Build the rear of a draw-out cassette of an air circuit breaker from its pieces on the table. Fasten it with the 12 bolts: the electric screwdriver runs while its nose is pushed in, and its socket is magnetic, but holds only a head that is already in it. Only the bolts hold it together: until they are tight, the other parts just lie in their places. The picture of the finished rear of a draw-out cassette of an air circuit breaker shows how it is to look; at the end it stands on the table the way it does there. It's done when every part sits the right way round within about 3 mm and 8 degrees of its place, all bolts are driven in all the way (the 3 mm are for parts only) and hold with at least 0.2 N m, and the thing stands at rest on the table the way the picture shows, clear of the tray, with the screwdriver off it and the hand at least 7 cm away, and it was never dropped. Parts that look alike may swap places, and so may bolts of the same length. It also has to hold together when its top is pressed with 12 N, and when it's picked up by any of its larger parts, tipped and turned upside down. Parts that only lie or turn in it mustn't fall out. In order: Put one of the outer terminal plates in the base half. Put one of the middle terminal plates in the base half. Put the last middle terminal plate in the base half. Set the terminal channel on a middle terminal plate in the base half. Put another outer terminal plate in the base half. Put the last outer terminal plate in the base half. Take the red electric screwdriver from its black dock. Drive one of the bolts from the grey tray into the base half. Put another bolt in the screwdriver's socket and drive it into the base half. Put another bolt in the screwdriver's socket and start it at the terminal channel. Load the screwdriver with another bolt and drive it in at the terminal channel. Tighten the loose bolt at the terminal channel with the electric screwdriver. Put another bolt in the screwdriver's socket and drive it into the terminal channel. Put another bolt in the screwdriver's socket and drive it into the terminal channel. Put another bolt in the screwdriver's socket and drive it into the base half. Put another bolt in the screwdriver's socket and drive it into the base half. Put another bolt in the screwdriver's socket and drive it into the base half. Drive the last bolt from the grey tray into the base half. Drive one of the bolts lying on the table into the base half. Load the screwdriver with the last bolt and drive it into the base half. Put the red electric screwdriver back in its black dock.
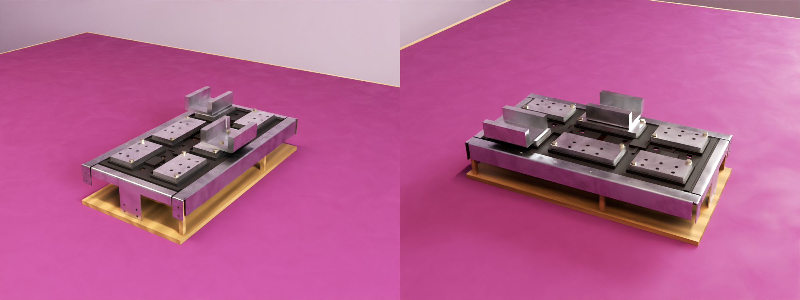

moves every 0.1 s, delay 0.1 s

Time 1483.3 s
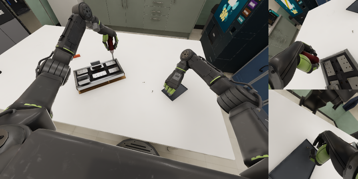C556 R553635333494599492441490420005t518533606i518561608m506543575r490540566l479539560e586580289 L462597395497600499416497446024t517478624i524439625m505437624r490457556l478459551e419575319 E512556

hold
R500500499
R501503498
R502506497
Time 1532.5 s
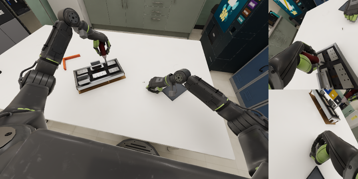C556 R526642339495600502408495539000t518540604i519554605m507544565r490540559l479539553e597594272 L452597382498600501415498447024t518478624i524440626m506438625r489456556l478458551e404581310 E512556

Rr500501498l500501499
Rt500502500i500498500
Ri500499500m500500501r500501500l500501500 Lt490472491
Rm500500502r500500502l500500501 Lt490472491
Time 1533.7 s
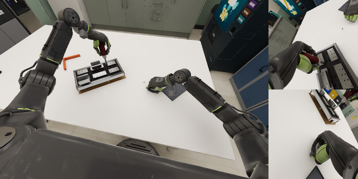C556 R526642339495600502408495539000t518541605i519554607m507544566r490542559l478541553e595598271 L452597382498600500415498447024t516478624i524440626m506438625r489456556l478458551e404581310 E512556

R500488500i501496498m500500499r500500499l501500499
R500491499t500504498m500500498r499501498
R500495499m500500497l500500498 Li498513495
Rr500501498l500501498
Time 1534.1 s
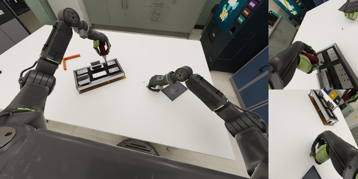C556 R527637339496600502408495539000t518541605i519554607m507544566r490542558l479541553e596597271 L452597382498600500415498447024t516478624i524440626m506438625r489456556l478458551e404581310 E512556

Rm500501498
hold
Li497512496
hold
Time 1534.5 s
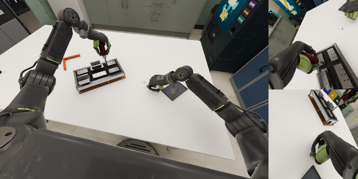C556 R527637339496600502408495539000t518541605i519554607m507545563r490543556l478542551e596597271 L452597382498600500415498447024t515479624i525441625m506438625r489456556l478458551e404581310 E512556

hold
Rr499500499
Li497512495
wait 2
Lm500512495
hold
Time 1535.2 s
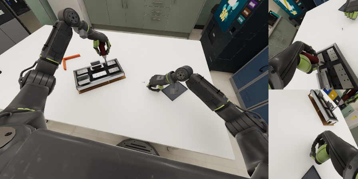C556 R527637339496600502408495539000t518541605i519554607m507545563r489543556l478542551e596597271 L452597382498600500415498447024t515479624i525441625m506438625r489456556l478458551e404581310 E512556

hold
hold
hold
hold
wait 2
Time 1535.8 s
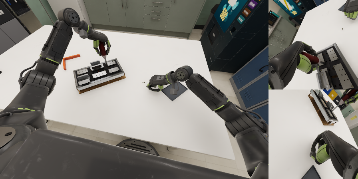C556 R527637339496600502408495539000t518541605i519554607m507545563r489543556l478542551e596597271 L452597382498600500415498447024t515479624i525441625m507437625r489456556l478458551e404581310 E512556

hold
R502499500500499500500
R508499500500497500500
R515499501500494500500
R522499502500491500500
R525500502500489500500
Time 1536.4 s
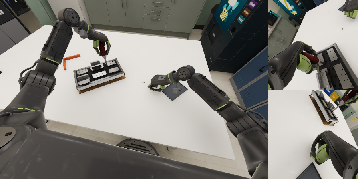C556 R530637339496600502406495534000t518541605i519554607m507545563r489543556l478542551e597596271 L452597382498600500415498447024t515479624i525441625m507437625r489456556l478458551e404581310 E512556

R525500501500490500500
R525500501500490500500
R525500501500491500500
R525501502500491499500
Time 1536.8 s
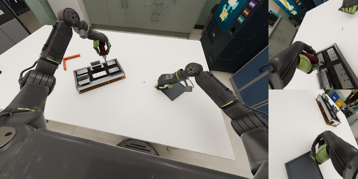C556 R541637340495600502402495519000t518541605i519554607m507545563r489543556l478542551e600594271 L452597382498600500415498447024t515479624i525441625m507437625r489456556l478458551e404581310 E512556

R525501502500491499500 Lt492472491
R525500502500490500500
R524501501500490500500
R523501501500490500500
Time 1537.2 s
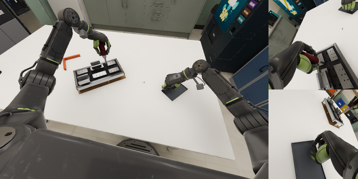C556 R552638341496600501400495506000t518541605i519554607m507545563r489543556l478542551e601591272 L452597382498600500415498447024t515479624i525441625m507437625r489456556l478458551e404581310 E512556

R522502501500490500500
R518503501500492500500
R511505501499495499500
R504504500500498499500t500502499i500497499
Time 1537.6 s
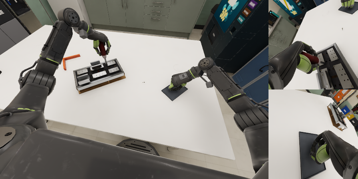C556 R561639341495600501400495492000t518541605i519554607m507545563r489543556l478542551e600589274 L452597382498600500415498447024t515479624i525441625m507437625r489456556l478458551e404581310 E512556

R500502500t500501500i500499500 Lt493472491
Rt500498500i500502500
hold
hold
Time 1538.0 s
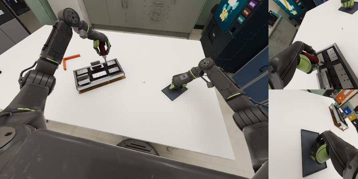C556 R563641341496600501401496490000t518540606i519554607m507545563r489543556l478542551e599589274 L452597382498600500415498447024t515479624i525441625m507437625r489456556l478458551e404581310 E512556

Rt500499500i500502500m500499504r500499504l500499503
Rt500497501i499503501m500498507
Rm500499508r500498507l501498506
Rt500497501i499503501m499499507l500499503
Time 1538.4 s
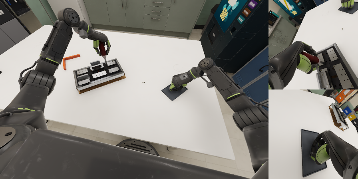C556 R563641341496600501401496490000t518538606i519557607m507544566r490542559l478541553e599589274 L452597382498600500415498447024t515479624i525441625m507437625r489456556l478458551e404581310 E512556

R499496499t500498500m499500502r500501503l500500503
R500493499i500501500m500500502r500500502l500500502
R500491500m500500502r500500502
R500491500
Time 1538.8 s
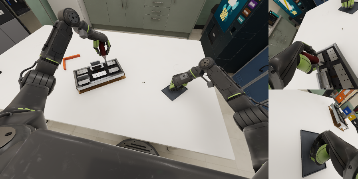C556 R562640341496600501401496490001t518536606i518559608m506543572r490541563l478540557e600589274 L452597382498600500415498447024t515479624i525441625m507437625r489456556l478458551e404581310 E512556

Rl500500501
Rr500499501
Lt494472491
Rl501499501
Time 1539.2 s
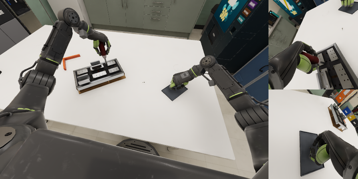C556 R563637341496600501401496490001t518535606i518559608m506543574r490541565l478540559e600588274 L452597382498600500415498447024t515479624i525441625m507437625r489456556l478458551e404581310 E512556

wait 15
Lt495471491
hold
hold
R500499500500501500500
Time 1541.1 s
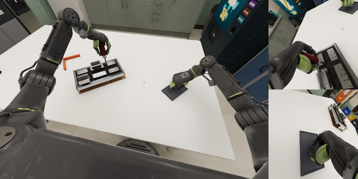C556 R563637341496600501401496490001t518535606i518559608m506543574r490540566l479539559e600588274 L452597382498600500415498447024t515479624i525441625m507437625r489456556l478458551e404581310 E512556

R500498500500503500500t500499500
R500497499499511500500
R500496499499520499500e515501483
R500495498499530499500
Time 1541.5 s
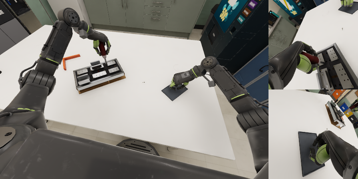C556 R563637341496600500400496501002t518534606i518559608m506543574r490540566l479539559e601589273 L452597382498600500415498447024t515479624i525441625m507437625r489456556l478458551e404580310 E512556

R500494498499539499500i500501500
R500495498500544499500
R500495498500545499500t500499500
R499495498500545499500
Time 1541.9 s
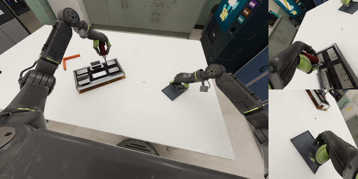C556 R563635341498600501417498556003t518534606i518560608m506543574r490540566l479539559e610589261 L451597382498600500415498447024t515479624i525441625m507437625r489456556l478458551e404580310 E512556

R499495498500544499500e502510483
R500495498500544499500
R500496498500545499500
R500497498500546499500
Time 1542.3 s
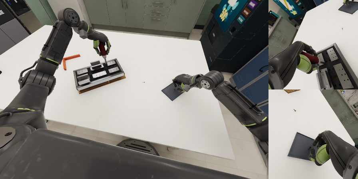C556 R563633340500600502469498595003t518533606i518560608m506543574r490540566l479539559e612593253 L452597382498600500415498447024t515479624i525441625m507437625r489456556l478458551e404581310 E512556

R500498498501546499500
R501500498501547499500
R501501499500546499500 Lt496471491
R500502499500546499500 Li496513495
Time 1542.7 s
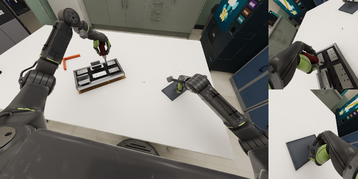C556 R564632339501600503535497593003t518533606i518560608m506543574r490540566l479539559e604601256 L452597382498600500415498447024t515478624i525441625m507437625r489456556l478458551e404581310 E512556

R500503498500545498500
R500505498500539498500
R499505498500532499500
R499504498500521499500 Li498513495
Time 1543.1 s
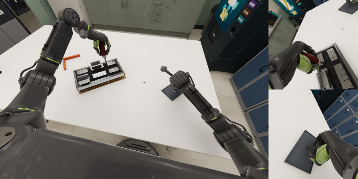C556 R565634339503600503583496556003t518533606i518560608m506543574r490540566l479539559e589608265 L452597382498600500415498447025t515478624i524440625m507437625r489456556l478458551e404581310 E512556

R500503499499510499500
hold
R500500499500501500500
hold
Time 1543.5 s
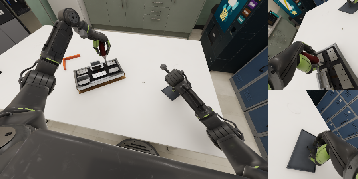C556 R565635339504600503590495544003t518533606i518560608m506543574r490540566l479539559e584610267 L452597382498600500415498447024t515478624i524440625m507437625r489456556l478458551e404581310 E512556

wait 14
R499500500
R498502501500501500500
R498504502500502500500
R498506503500503500500
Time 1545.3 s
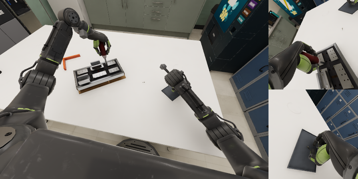C556 R564636339504600503590495543003t518533606i518560608m506543574r490540566l479539559e583610268 L452597382498600500415498447024t515478624i524440625m507437625r489456556l478458551e404581310 E512556

R497508503500503500500
R497508502500502500500
R499506501500501500500
R500504500
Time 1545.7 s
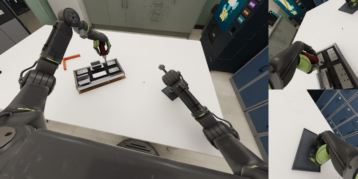C556 R563639340504600502592496540003t518533606i518560608m506543574r490540566l479539559e580611268 L452597382498600500415498447024t515478624i524440625m507437625r489456556l478458551e404581310 E512556

hold
hold
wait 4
R500500499
R500501499
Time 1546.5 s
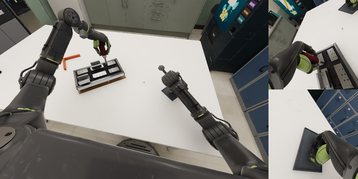C556 R563640340504600502592496539003t518533606i518560608m506543574r490540566l479539559e580611268 L452597382498600500415498447024t515478624i524440625m507437625r489456556l478458551e404581310 E512556

R500501500
Rt500501501i500499500
R500501500t500502500i500498499
Rt500504499i500496498m500500498r500501498l500500498
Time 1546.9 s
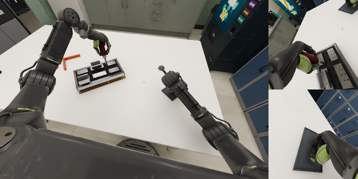C556 R563641340504600502592495539003t517533606i518560608m506543574r490540566l479539559e580611268 L452597382498600500415498447024t515478624i524440625m507437625r489456556l478458551e404581310 E512556

R501502499t501506497i501494497m500500497r500500497
Rt501505498m500500497l501500497 L499505499
Rt500502499i500498499m500500497r500500497l501501497
Rt500502500i500498500m500500497r500500497
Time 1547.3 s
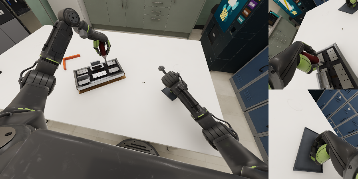C556 R563641340504600502592496539000t518539604i519555605m506543571r490540563l479539557e580611268 L452597382498600500415498447024t515478624i524440625m507437625r489456556l478458551e404581310 E512556

R500501500m500500497l500500498
Rm500500497r500501497l500500498
Rm500500497l500500498
R500502499t500501501i500499501m500500497r500501497l500501498
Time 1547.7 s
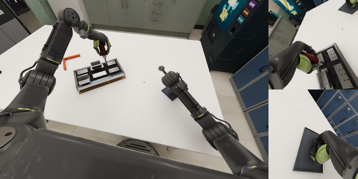C556 R563641341504600503592495539000t518540604i519554605m506543567r490540560l479540554e580611268 L452597382498600500415498447024t515478624i524440625m507437625r489456556l478458551e404581310 E512556

Rt500503500i500498500l500501498 L499506499
Rm500501498r500501498
Ri500497499l500501499
R500502499r500501499
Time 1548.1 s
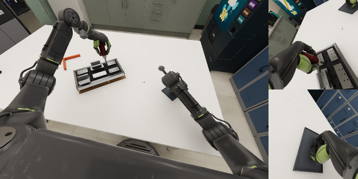C556 R563641341504600503592495539000t518540604i519554606m506544564r490541557l478541552e580611268 L452597382498600500415498447024t515478624i524440625m507437625r489456556l478458551e404581310 E512556

Rr500501499
Rm500501500
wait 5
Re456527483 Lt497471491
R500501499
R500499497m500500499 Li497512496
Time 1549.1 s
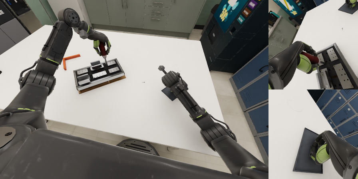C556 R563641341504600503592495540000t518540605i519554606m506545564r490542556l478542551e573616265 L452597382498600500415498447024t515479624i524441625m507437625r489456556l478458551e404581310 E512556

R501495500t500502499i500498500m500499500
R500490500m500499501r500500501l501500501 L499506500m499513494
R500488500i500497499
R499490500t500503499
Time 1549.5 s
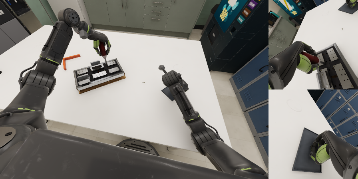C556 R564640340504600502592496539000t518540605i519554606m506545563r490542556l478542551e569618264 L452597382498600500415498447025t515478624i524440626m507437625r489456556l478458551e404581310 E512556

R499495500m500501499r500501499l500500499 Lm499513495
R500498500
Ri501496498
Rt501504498
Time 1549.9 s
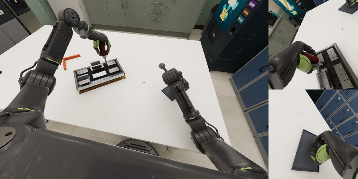C556 R563637340504600502592495539000t518540605i519553607m506545563r490543557l478542551e569617265 L452597382498600500415498447025t515478624i524440626m507437625r489456556l478458551e404581310 E512556

hold
Rt500504498
hold
hold
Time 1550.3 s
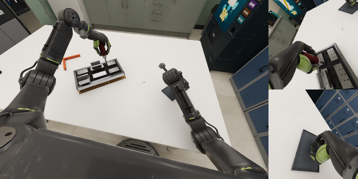C556 R563637340504600502592495539000t518540605i519553607m506545563r490543556l478541551e569617265 L452597382498600500415498447025t515478624i524440626m507437625r489456556l478458551e404581310 E512556

hold
Lt496471491
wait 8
L499505499t496473492i498512496m499512495
L500502499t495476493i498510496m499511496
L501499500t496482495i498507497m499508497
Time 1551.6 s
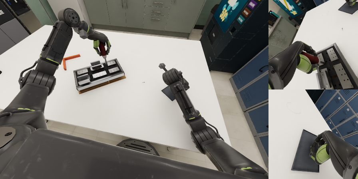C556 R563637340504600502592495539000t518540605i519553607m506545563r490543556l478541551e569617265 L452597382498600500415498447025t515478624i524440626m507437625r489456556l478458551e404581310 E512556

Lt498494499i499502499m500503499
L500501499t500501500i500499500m500499500
Lt500503500i500497500m501497500
Lt499504500i500495500m500495500
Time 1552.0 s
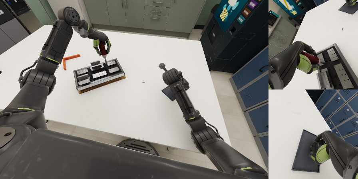C556 R563637340504600502592495539000t518540605i519553607m506545563r490543556l478541551e570617265 L452597382497600500415498447028t516481624i524439626m507436625r489456556l478458551e405580310 E512556

Lt498504500i500487500m500491500r500503503l500502504
Lt498502500i500489500m499493500r500502504l500501503
Li500494500m500496500r500501507l501502506
Lt499499500r501501507
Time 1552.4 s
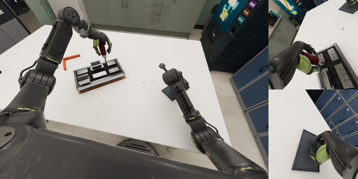C556 R563637340504600502592495539000t518540605i519553607m506545563r490543556l478541551e570617265 L452596382497600501415498447042t515485624i524427626m506428625r489459559l478459554e405580310 E512556

Rt501504498 L500502499499500501500t499498500r501503509l500500503
L499502500498500502500r501501509l500500502
L498502500498500502500t500497500r500500508l500500502
L499502499499500502500l501501502
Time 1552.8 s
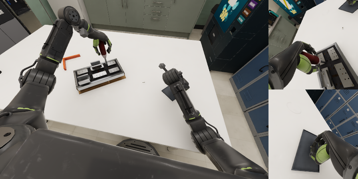C556 R563637340504600502592495539000t518540605i519553607m506545563r490543556l478541551e570617265 L451596382495600500415496447040t514483624i524428626m507428625r490461569l478460558e405580310 E512556

hold
L500502498499500501500r500499501
Li500506500m499505500r500500497
Lr500500495
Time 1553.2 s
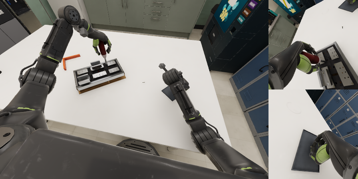C556 R563637340504600502592495539000t518540605i519553607m506545563r490543556l478541551e570617265 L451597382494600499415494447039t515482624i524428626m507428625r490460572l479461559e405579311 E512556

Lt501500500i500506500r500500495
Li499506500m500505500
Li500506500
Li500501499m500505500
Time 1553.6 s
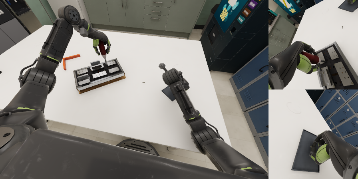C556 R563637340504600502592495539000t518540605i519553607m506545563r490543556l478541551e570617265 L451597382494600499415494447034t515482624i524434626m506433625r490460567l479461559e405579311 E512556

Lt500495500i499503499m500501499
Lt500488499i499506498m500503498r500500497l500500498
Lt500483497i498510498m500506497
Lt500485497i498511497m500508497r500500497l501500497
Lr500500497
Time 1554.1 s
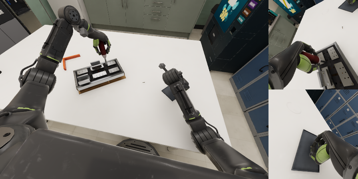C556 R563637340504600502592495539000t518540605i519553607m506545563r490543556l478541551e570617265 L451597382494600499415495447028t516478624i524435626m506435625r490460566l479461558e405579311 E512556

Lr500500497l501499497
Lr500500497
Li499510497r500500497l500500498
Lr500500497l500500498
Ll500500498
Lr500500497l500499498
Ll500499498
Lr500500497
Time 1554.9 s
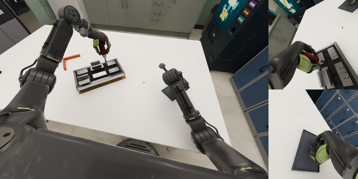C556 R563637340504600502592495539000t518540605i519553607m506545563r490543556l478541551e570617265 L451597382494600499415495447027t516477624i524436626m506435625r490460560l479460552e405579311 E512556

Ll500499499
Lr500499497l500499499
hold
hold
Lr500499498
hold
hold
Lr500499498
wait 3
Lr500499499
hold
hold
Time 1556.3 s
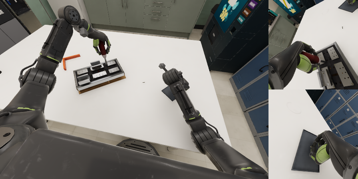C556 R563637340504600502592495539000t518540605i519553607m506545563r490543556l478541551e570617265 L451597382494600499415495447027t516477624i524436626m506435625r490458557l478458551e405579311 E512556

hold
Rt501503499
hold
hold
